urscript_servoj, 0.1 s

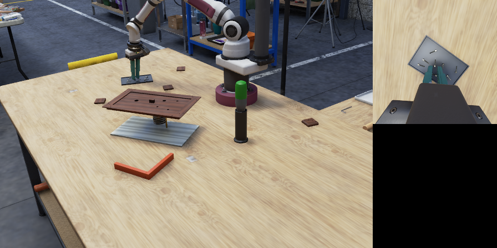R joints 62 54 81 -17 42 14, 232 -465 27, 2 -17 -99, -99 -13 0, 12. Camera 957 1205 667, -45 -77 -45, -84 53 -6
servoj([1.0808, 0.9398, 1.4123, -0.2911, 0.7293, 0.2506])
rq_move(217)

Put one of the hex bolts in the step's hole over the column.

servoj([1.0807, 0.9555, 1.4055, -0.2894, 0.7179, 0.2551])
